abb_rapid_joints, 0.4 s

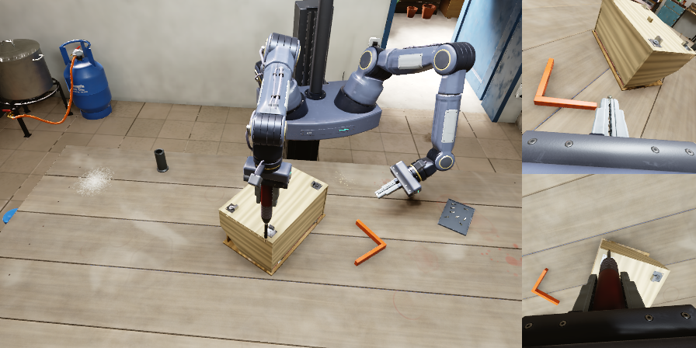R joints -7 54 -38 44 11 83 8, 629 -332 314, 0 0 -100, -43 -90 0, 32. L joints 5 60 -15 95 68 59 46, 490 85 126, 8 -86 -51, -92 -26 29, 2. Torso joints 589. Base. Camera 1309 -475 1033, -73 14 -67, 18 98 1
T_ROB_R: MoveAbsJ [-6.6,54.2,-38.2,43.6,11.2,83.3,7.8], vmax, fine, tool0;
T_ROB_R: g_MoveTo 31.6;
T_ROB_L: MoveAbsJ [5.1,60.1,-15.0,94.9,67.9,58.6,45.8], vmax, fine, tool0;
T_ROB_L: g_MoveTo 1.8;
Set_torso [589.4];
Set_base [0.0,0.0,0.0];

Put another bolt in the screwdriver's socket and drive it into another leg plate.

T_ROB_R: MoveAbsJ [-6.4,54.4,-38.0,43.9,11.3,83.0,7.8], vmax, fine, tool0;
T_ROB_R: g_MoveTo 21.6;
T_ROB_L: MoveAbsJ [10.3,66.0,-1.4,97.2,75.4,62.5,20.0], vmax, fine, tool0;
T_ROB_L: g_MoveTo 0.2;
